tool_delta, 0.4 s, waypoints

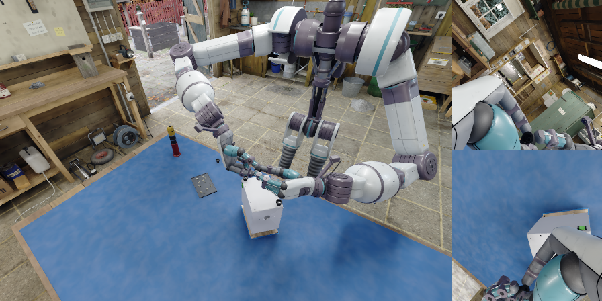R 71 503 508, 79 1 -61, -11 99 -12, 2, tips 22 42 153, 24 74 154, 9 56 78. L 92 505 491, -80 0 59, 59 16 79, 7, tips 22 -38 153, 24 -76 155, 9 -56 78. Base. Camera 843, -3 64 77, 100 5 0

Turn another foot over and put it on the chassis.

R500500500500500500501t500499500i500501500m500500500 L500500500500500500493t501490497i501510497m500500500 B500500500
